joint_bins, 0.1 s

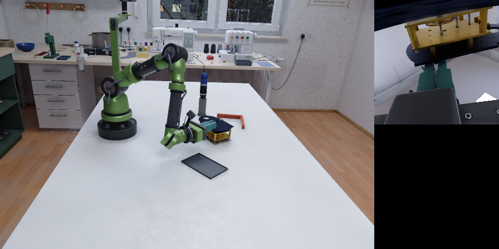R joints 24 56 -22 122 58 137 -42, 405 -95 85, 80 59 3, -59 80 0, 6. Camera 222 -1189 571, 7 91 -41, 100 -5 4

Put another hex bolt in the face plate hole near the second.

128 128 128 128 128 128 128 65
